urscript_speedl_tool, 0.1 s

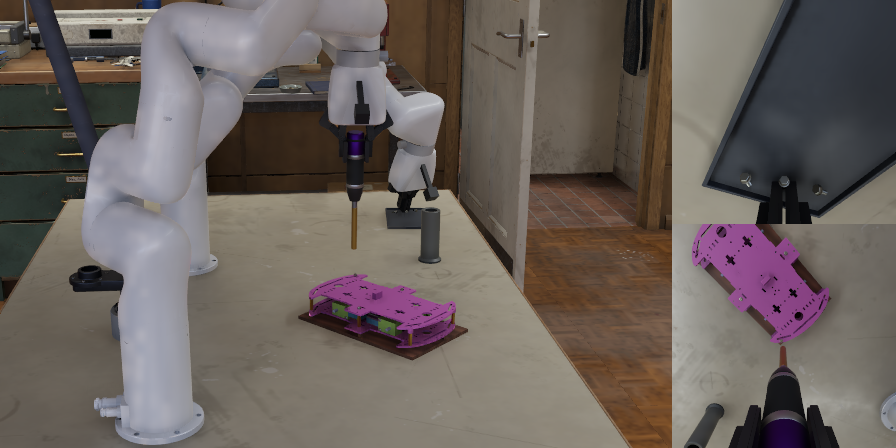R 34 415 1757, -2 100 2, -100 -2 -8, 31. L 162 678 2315, -16 94 30, -89 0 -46, 2. Camera 709, 0 30 95, 100 0 0

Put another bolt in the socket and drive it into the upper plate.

speedl(in_tool([0.010, -0.063, -0.001, -0.01, 0.00, -0.26]), a=5) # right
rq_move(200) # right
speedl(in_tool([-0.017, 0.012, -0.068, 0.00, 0.00, 0.00]), a=5) # left
rq_move(255) # left
